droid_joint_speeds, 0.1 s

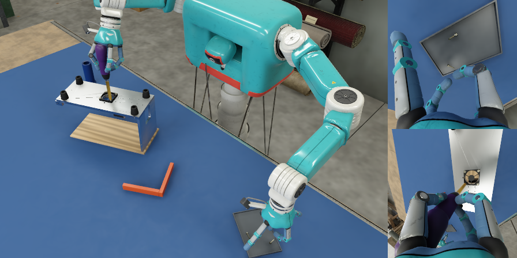R joints 96 41 -55 86 -99 93 89, 559 -91 295, 38 14 -91, -85 44 -28, 23, tips 0 -22 120, 16 0 118, 0 15 118, -20 0 120. L joints 62 75 -65 63 -86 80 -101, 511 564 46, 0 -1 -100, -21 -98 1, 8, tips 0 11 111, 93 0 111, 0 -10 111, -96 0 109. Torso joints 352. Base. Camera 1054 800 910, -53 -53 -66, -71 70 1

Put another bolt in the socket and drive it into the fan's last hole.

[0.00, 0.00, 0.00, 0.03, 0.00, 0.00, 0.03, 0.93, 0.000, 0.000, 0.000, 0.000, 0.000, 0.000, 0.000, 0.000, 0.000, 0.000, 0.000, 0.000, 0.00, 0.00, 0.00, 0.00, 0.00, 0.00, 0.00, 0.94, 0.000, 0.000, 0.000, 0.000, 0.000, 0.000, 0.000, 0.000, 0.000, 0.000, 0.000, 0.000, 0.000, 0.000, 0.000, 0.00]
